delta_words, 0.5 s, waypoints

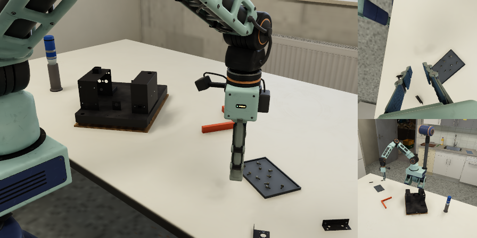R 120 419 678, 0 100 1, 19 0 98, 37. Base. Camera 514, 0 42 91, 100 0 0

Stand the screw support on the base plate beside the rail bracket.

R right 26 down 17 near 100 tipaway 0 open 1 B500500500
